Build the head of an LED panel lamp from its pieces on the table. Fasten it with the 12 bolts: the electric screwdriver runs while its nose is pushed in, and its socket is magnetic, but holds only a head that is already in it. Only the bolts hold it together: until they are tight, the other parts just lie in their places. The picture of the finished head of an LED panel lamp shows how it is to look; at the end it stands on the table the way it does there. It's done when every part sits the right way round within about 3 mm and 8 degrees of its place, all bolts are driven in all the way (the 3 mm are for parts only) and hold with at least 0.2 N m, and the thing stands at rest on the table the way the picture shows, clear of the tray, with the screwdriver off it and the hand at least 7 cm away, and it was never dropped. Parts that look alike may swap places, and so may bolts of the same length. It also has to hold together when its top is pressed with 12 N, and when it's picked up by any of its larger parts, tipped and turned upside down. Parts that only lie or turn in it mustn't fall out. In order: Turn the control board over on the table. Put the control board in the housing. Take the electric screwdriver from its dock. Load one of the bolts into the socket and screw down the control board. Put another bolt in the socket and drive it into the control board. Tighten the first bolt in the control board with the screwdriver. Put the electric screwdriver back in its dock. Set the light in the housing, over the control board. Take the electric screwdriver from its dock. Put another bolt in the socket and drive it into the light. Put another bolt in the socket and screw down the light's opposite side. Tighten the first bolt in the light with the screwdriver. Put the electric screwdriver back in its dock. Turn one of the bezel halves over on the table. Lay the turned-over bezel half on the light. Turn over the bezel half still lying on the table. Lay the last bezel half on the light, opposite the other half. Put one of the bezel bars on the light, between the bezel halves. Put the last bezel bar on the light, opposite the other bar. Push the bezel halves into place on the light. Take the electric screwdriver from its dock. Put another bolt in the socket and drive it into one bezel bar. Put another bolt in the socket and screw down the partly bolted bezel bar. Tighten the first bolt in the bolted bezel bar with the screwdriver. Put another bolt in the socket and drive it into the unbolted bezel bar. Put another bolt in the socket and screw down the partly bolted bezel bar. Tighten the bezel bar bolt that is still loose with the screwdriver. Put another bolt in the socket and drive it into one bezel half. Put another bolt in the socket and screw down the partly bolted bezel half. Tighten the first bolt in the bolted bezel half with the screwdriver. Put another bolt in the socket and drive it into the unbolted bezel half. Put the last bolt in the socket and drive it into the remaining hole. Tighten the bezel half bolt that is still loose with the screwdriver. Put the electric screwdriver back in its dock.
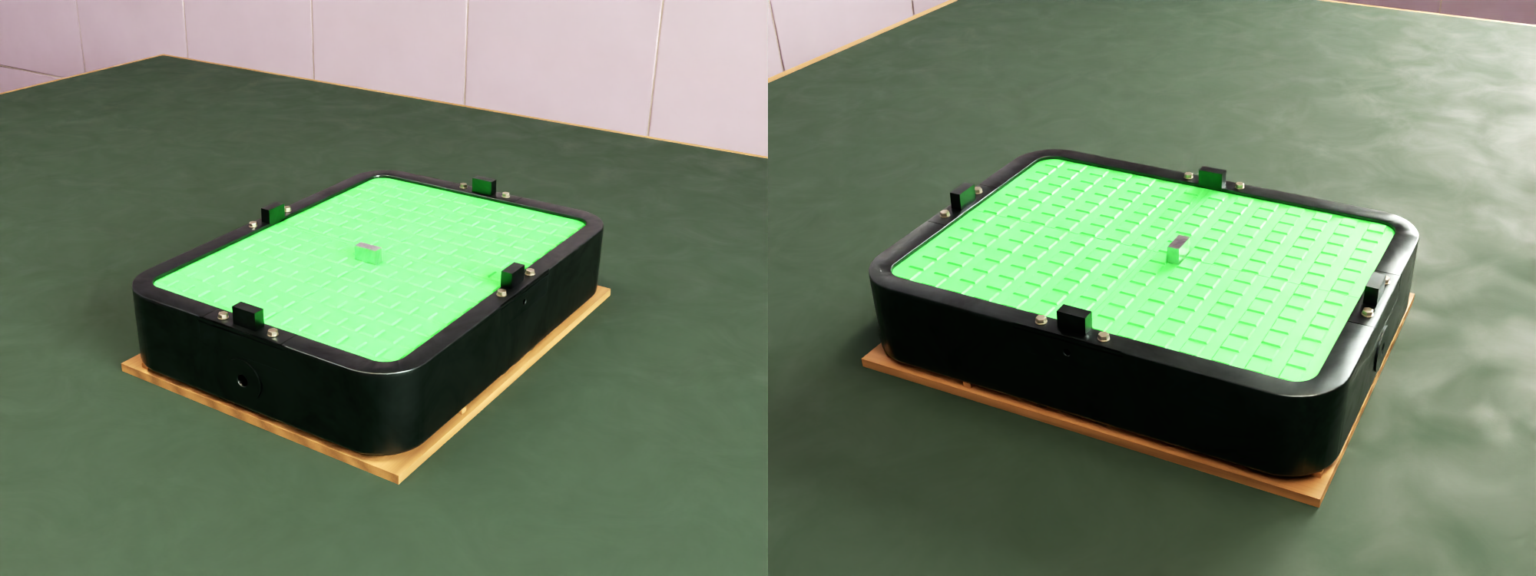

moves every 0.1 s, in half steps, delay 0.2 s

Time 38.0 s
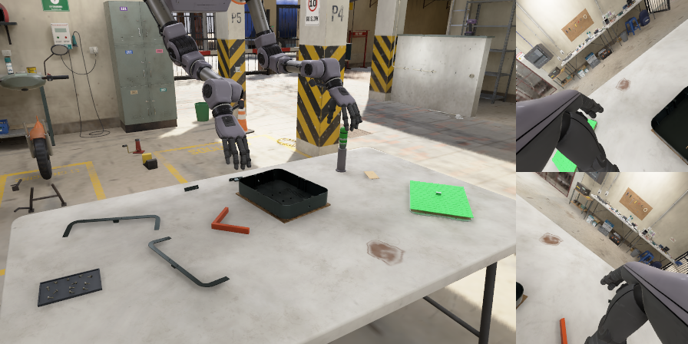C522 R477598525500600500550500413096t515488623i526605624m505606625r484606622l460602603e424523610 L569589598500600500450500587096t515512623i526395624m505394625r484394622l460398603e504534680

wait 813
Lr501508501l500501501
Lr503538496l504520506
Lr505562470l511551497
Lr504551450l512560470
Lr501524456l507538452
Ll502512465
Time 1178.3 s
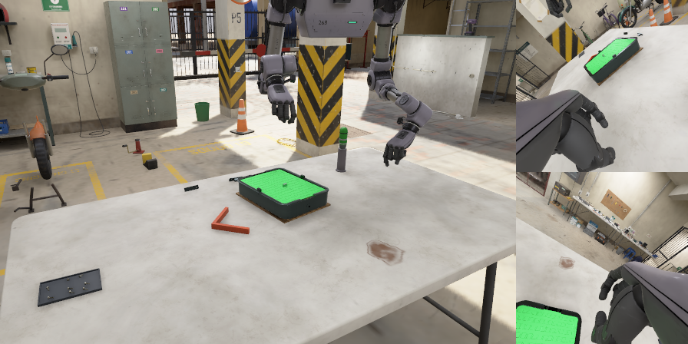C522 R513582569503600491531491405008t515530608i522563609m505544574r489540566l473537559e498562672 L625633612500600500584500554018t515477624i523430626m505456574r489460566l473462559e625561696

B487446500
B486443500
B485438500
B484436500
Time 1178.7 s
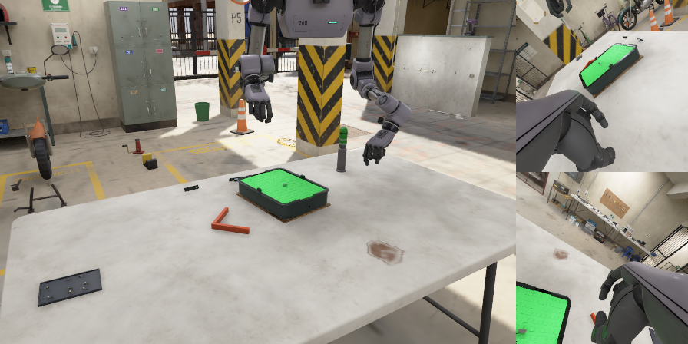C522 R491582571503600491531491405008t515530608i522563609m505544574r489540566l473537559e475562674 L603633614500600500584500554018t515477624i523430626m505456574r489460566l473462559e602561698

B483433500
B483431500
B483429500
B482428500
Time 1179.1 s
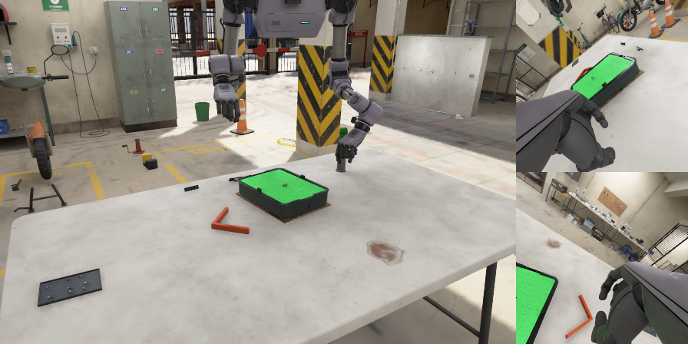C522 R462582574503600491531491405008t515530608i522563609m505544574r489540566l473537559e446562677 L574633617500600500584500554018t515477624i523430626m505456574r489460566l473462559e573561701

B482428500
B482428500
B483429500
B483431500
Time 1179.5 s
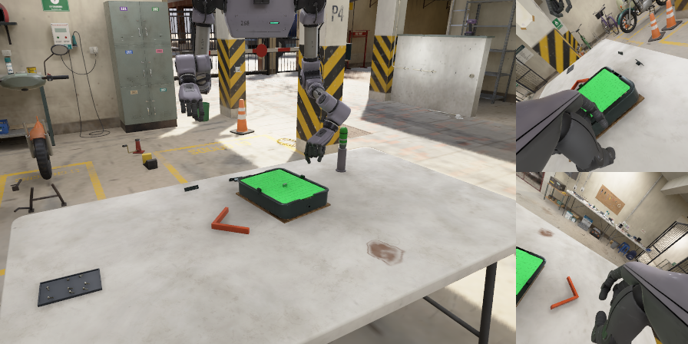C522 R431582577503600492531491405008t515530608i522563609m505544574r489540566l473537559e414562680 L543633620500600500584500554018t515477624i523430626m505456574r489460566l473462559e541561705

B483434500
B484436500
B485439500
B486445500
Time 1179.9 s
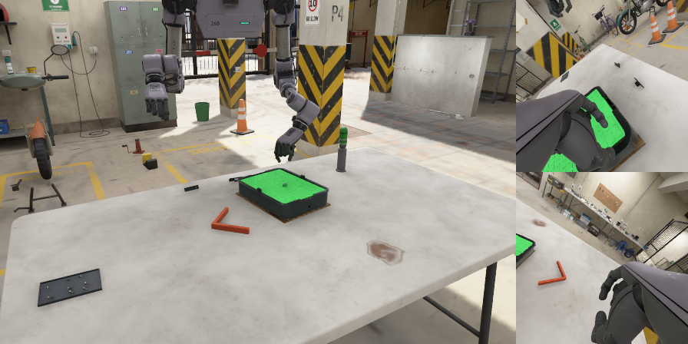C522 R401582580503600491531491405008t515530608i522563609m505544574r489540566l473537559e384562684 L513633623500600500584500554018t515477624i523430626m505456574r489460566l473462559e511561708

B487448500
B488453500
B490459500
B491464500
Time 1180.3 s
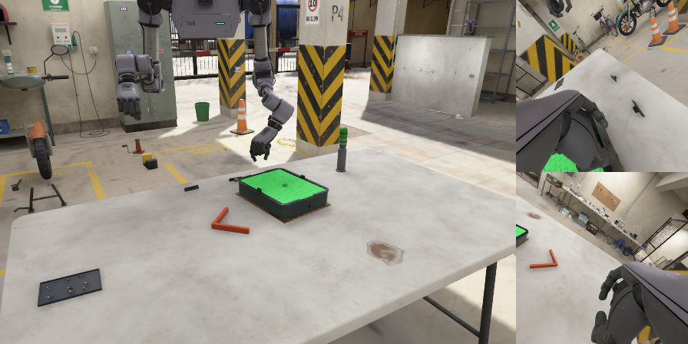C522 R376582583503600492531491405008t515530608i522563609m505544574r489540566l473537559e361562686 L488633626500600500584500554018t515477624i523430626m505456574r489460566l473462559e488561710

B493470500
B495477500
B496483500
B497490500
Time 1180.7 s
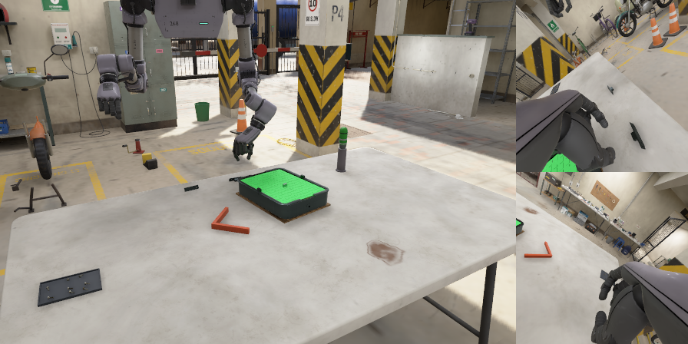C522 R362582585503600491531491405008t515530608i522563609m505544574r489540566l473537559e348562687 L474633628500600500584500554018t515477624i523430626m505456574r489460566l473462559e474561712

hold
hold
hold
hold
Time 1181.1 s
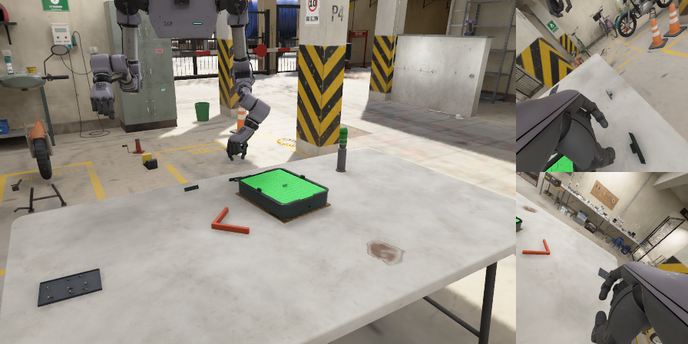C522 R358582585503600491531491405008t515530608i522563609m505544574r489540566l473537559e345562688 L470633628500600500584500554018t515477624i523430626m505456574r489460566l473462559e472561712

hold
hold
hold
hold
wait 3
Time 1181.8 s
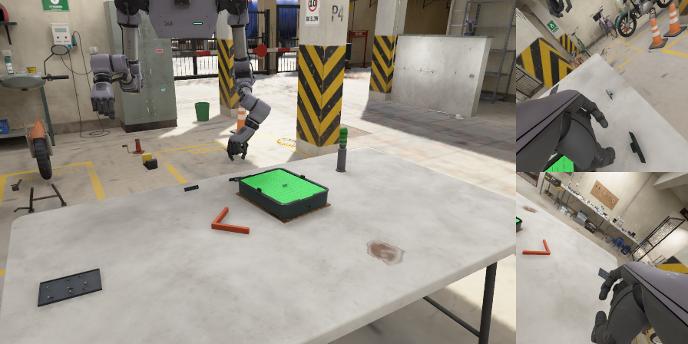C522 R358582585503600491531491405008t515530608i522563609m505544574r489540566l473537559e345562688 L470633628500600500584500554018t515477624i523430626m505456574r489460566l473462559e472561712

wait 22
L500504500
L498510500
L496520499
L496528499
L496534499
L496538499
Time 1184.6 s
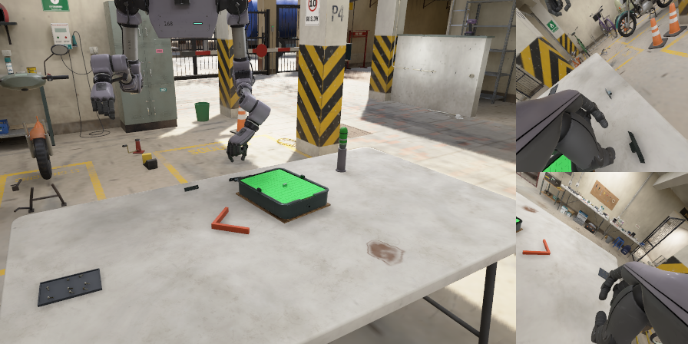C522 R358582585503600491531491405008t515530608i522563609m505544574r489540566l473537559e345562688 L470636628500600500584500554018t515477624i523430626m505456574r489460566l473462559e471561711

L498538500
L498536500
L498536501
L498538501
